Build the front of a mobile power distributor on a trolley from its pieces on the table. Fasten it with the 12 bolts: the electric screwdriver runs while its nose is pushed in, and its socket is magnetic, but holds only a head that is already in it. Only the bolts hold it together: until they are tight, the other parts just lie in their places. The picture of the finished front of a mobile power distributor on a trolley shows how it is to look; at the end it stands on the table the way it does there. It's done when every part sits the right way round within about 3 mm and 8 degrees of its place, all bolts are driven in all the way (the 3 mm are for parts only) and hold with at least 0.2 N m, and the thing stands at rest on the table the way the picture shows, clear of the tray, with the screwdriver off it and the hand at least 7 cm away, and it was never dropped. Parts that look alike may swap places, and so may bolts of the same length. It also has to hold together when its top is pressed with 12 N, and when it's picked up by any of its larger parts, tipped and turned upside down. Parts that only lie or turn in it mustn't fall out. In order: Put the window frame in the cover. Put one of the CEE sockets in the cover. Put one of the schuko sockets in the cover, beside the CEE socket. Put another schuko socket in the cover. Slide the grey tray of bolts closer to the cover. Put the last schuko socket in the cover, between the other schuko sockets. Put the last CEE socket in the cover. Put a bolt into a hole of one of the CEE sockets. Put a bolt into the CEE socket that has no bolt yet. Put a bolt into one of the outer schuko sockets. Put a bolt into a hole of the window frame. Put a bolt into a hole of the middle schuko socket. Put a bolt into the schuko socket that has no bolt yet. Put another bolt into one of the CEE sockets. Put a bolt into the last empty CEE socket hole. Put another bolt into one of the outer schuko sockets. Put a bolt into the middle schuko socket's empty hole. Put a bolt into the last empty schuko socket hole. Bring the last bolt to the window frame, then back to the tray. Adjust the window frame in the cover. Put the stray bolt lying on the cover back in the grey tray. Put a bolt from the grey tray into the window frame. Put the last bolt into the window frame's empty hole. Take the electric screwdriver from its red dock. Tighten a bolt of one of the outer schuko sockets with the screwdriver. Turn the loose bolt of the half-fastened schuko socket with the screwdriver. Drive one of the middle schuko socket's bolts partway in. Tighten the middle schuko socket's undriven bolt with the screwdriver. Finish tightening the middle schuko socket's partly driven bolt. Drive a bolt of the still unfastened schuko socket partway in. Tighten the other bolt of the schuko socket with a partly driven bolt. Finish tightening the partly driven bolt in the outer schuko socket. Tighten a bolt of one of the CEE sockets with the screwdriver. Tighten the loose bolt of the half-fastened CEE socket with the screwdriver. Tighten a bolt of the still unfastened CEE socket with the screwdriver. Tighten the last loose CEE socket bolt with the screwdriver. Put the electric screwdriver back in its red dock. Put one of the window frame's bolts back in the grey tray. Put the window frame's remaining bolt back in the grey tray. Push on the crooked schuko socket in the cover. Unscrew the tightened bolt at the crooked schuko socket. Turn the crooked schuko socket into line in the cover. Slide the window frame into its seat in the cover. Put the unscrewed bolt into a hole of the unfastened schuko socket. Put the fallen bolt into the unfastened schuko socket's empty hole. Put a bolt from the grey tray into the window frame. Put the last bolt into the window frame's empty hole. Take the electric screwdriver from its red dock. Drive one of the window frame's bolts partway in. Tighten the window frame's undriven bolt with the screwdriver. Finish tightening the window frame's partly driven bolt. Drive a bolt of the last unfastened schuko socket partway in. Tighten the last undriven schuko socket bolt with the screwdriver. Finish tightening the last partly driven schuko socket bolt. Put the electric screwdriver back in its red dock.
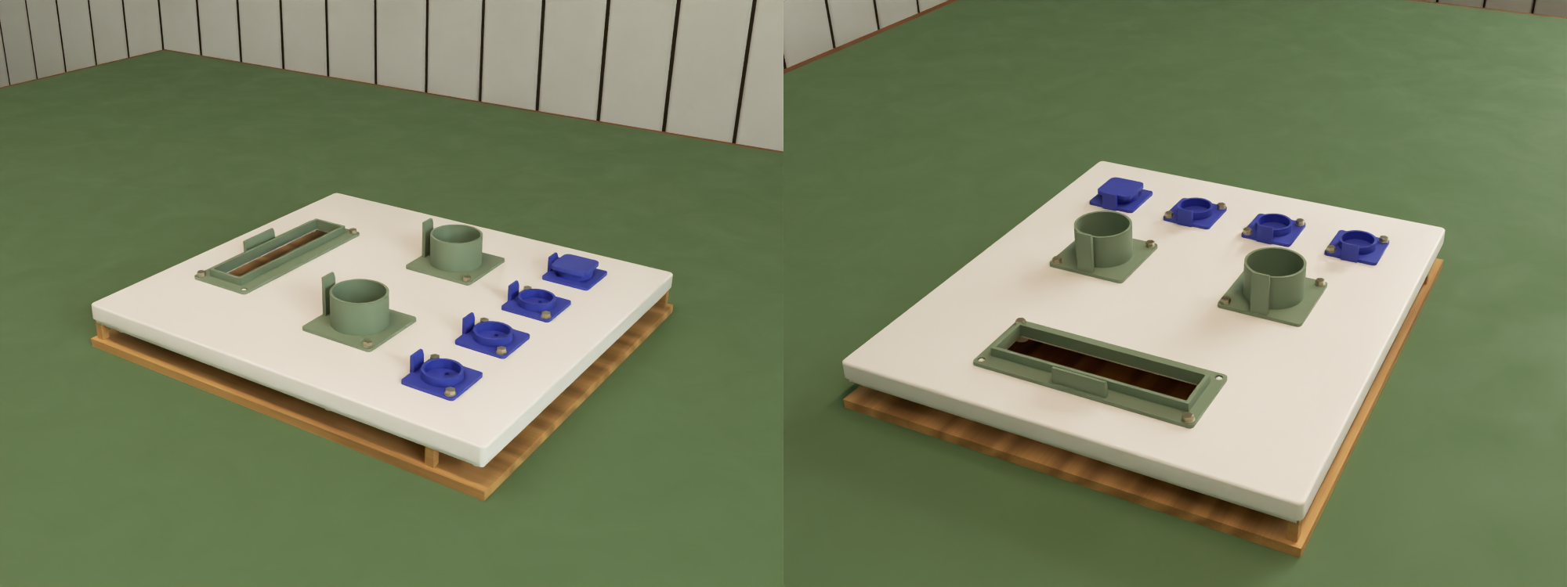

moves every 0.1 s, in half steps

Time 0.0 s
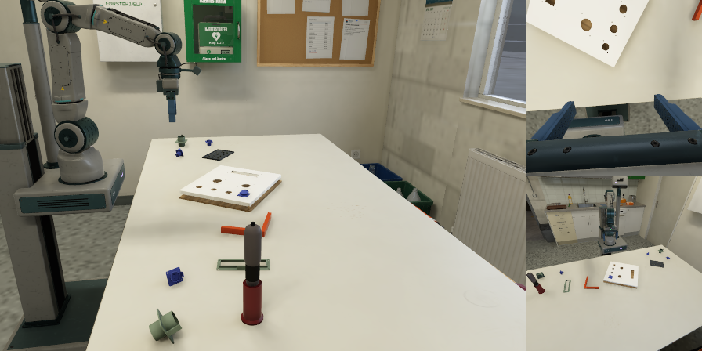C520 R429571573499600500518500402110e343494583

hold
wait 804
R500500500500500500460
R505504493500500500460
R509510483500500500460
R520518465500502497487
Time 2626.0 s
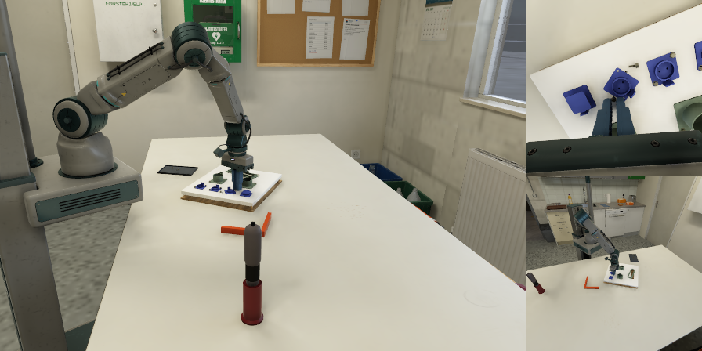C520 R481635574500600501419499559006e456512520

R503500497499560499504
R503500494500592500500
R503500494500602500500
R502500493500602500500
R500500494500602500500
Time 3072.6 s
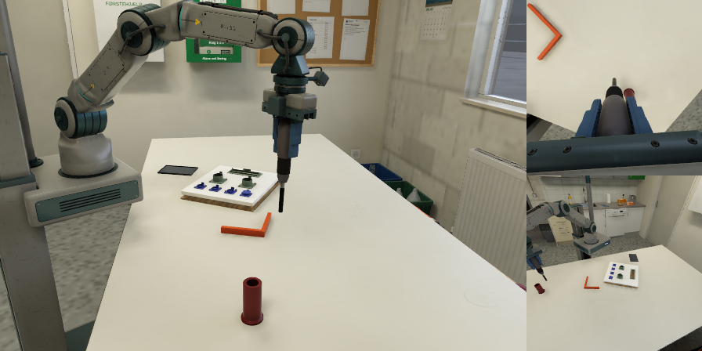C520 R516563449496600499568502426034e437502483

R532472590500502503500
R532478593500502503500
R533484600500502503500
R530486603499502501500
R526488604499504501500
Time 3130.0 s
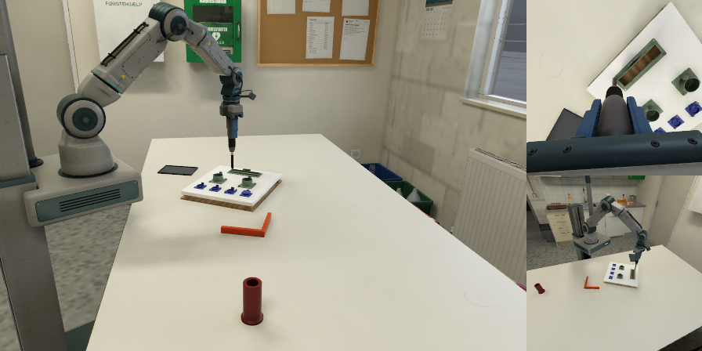C520 R473601630500600500548500412034e431496567

hold
hold
hold
hold
hold
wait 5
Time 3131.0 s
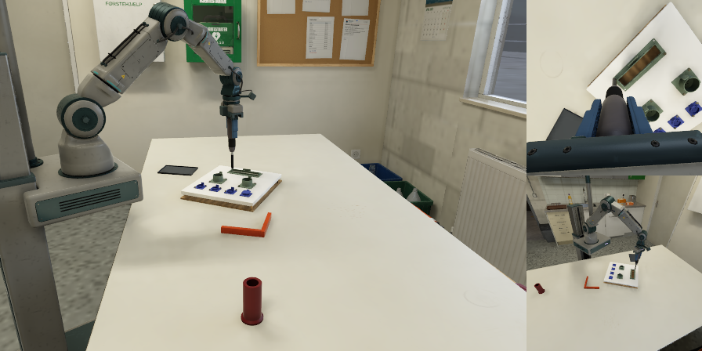C520 R473601630500600500548500412034e431496567

hold
hold
hold
hold
hold
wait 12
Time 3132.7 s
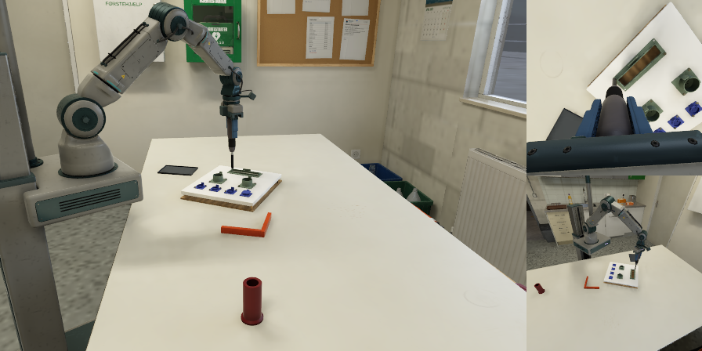C520 R473601630500600500548500412034e431496567

hold
R500502500
R500508500
R499510499
hold
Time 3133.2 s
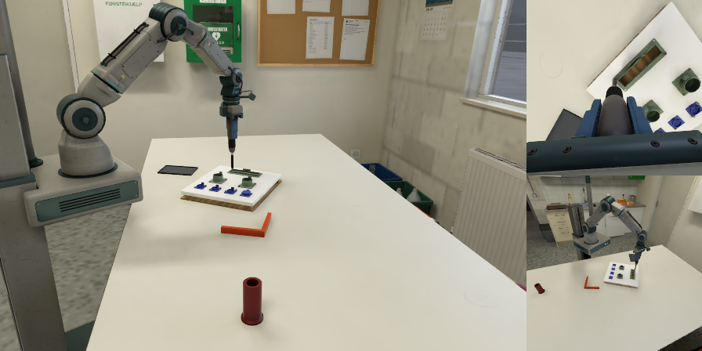C520 R473602630500600500548500412034e431496567

R499508499
hold
hold
hold
R499508499
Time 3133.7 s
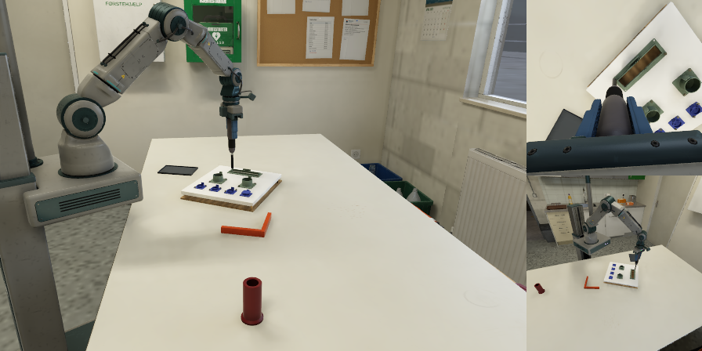C520 R473602630501600500548500412034e431496567

hold
R500508500
R500510500
hold
hold
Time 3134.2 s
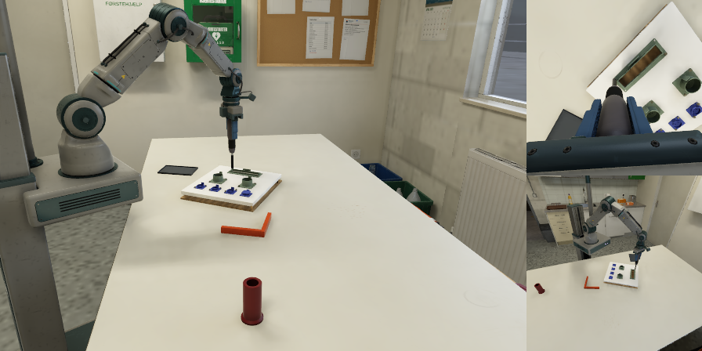C520 R473602631500600500548500412034e431497567

R499510499500500500500
hold
hold
hold
hold
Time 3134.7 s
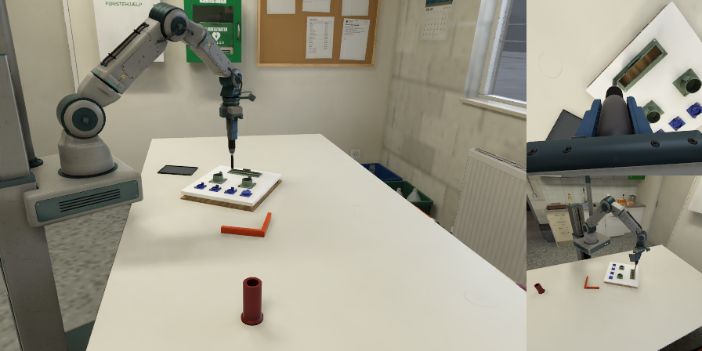C520 R473602630501600500548500412034e431497567

hold
hold
hold
hold
hold
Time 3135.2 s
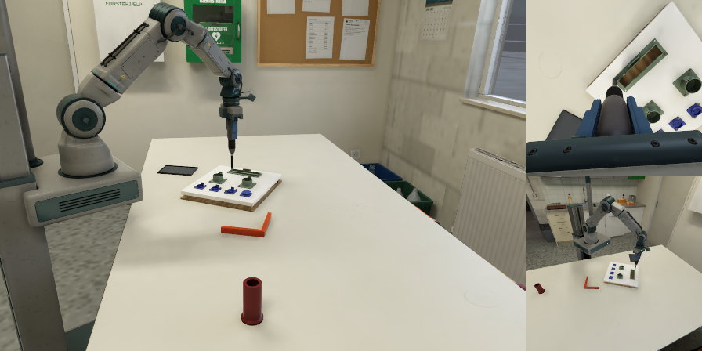C520 R473602630501600500548500413034e431497567

hold
hold
hold
hold
hold
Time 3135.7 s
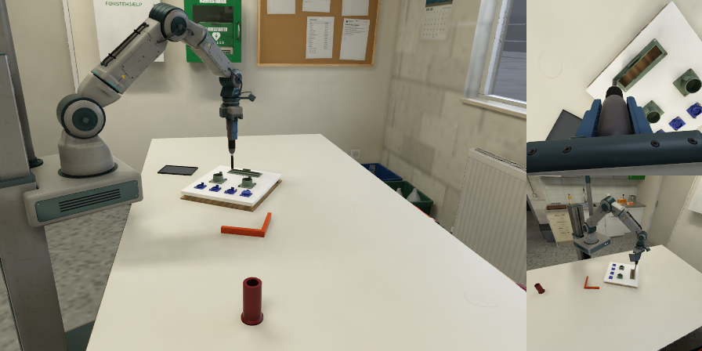C520 R473603630501600500549500413034e431497567

hold
hold
hold
hold
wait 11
R499504501
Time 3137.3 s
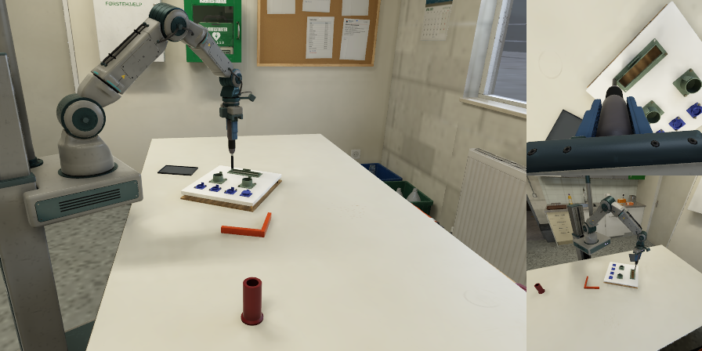C520 R473603630501600500548500413034e431497567

R496498504496500498500
R493498510492500497500
R489502515486500494500
R486504521483500491500
R485504522482500489500
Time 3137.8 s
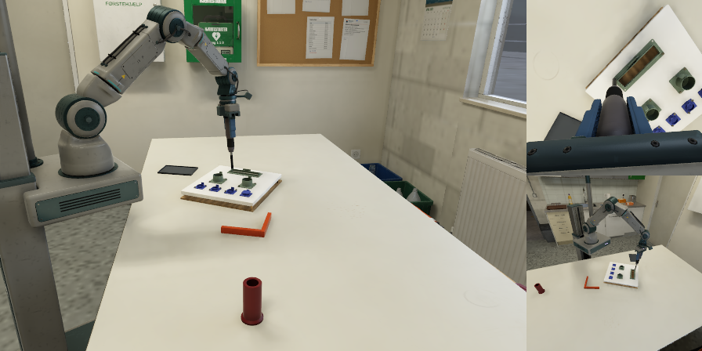C520 R472602633506599491548490413034e428498574

R485504525481500491500
R486506524481500491500
R485506525479500489500
R485508525479500489500
R488508522482500489500
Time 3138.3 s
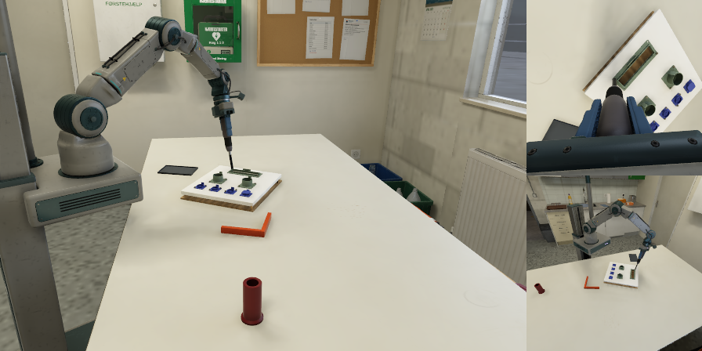C520 R468604640517594471545466418034e422505587

R489508518485500492500
R491506514490500495500
R494502508493500495500
R496496504496500498500
R499488501
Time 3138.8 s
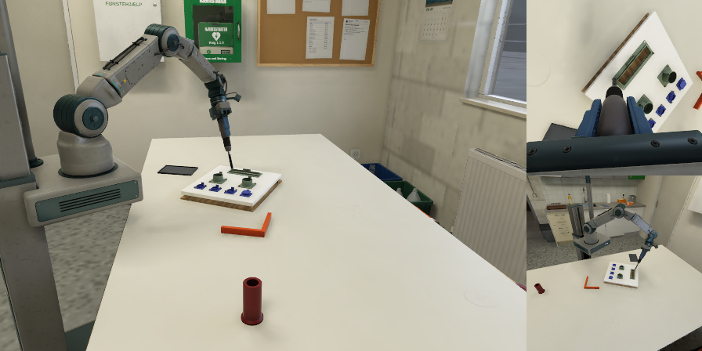C520 R466604643521590463544457421034e419510593

R499488499
hold
hold
hold
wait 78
R501494499
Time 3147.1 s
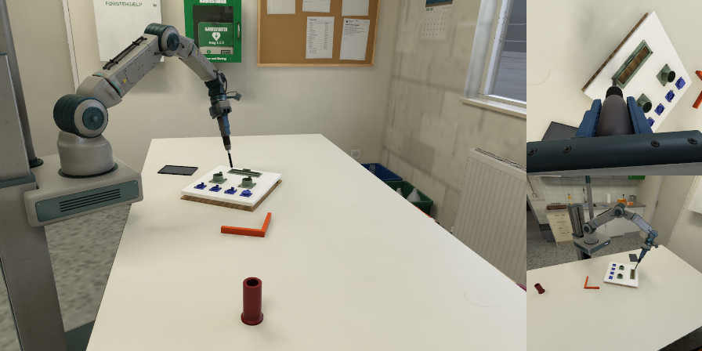C520 R466603643521591463544458421034e418510593

R503486497
R509478492503500500500
R518472481506500503500
R533472464511500506500
R550476448517500509500
